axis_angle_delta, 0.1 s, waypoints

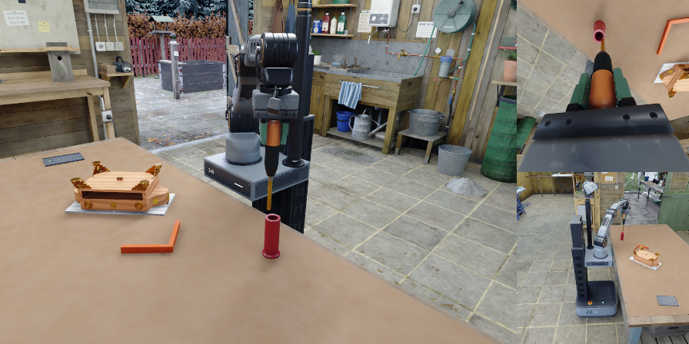R 361 461 319, 0 -1 -100, 81 -58 1, 34. Base. Camera 903 994 549, -63 -67 -39, -74 68 3

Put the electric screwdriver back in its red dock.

position: -0.4 0.9 -1.0; rotation: 0.33 -0.08 0.94 1.3; gripper: 2.0
base: 0.0 0.0 0.0
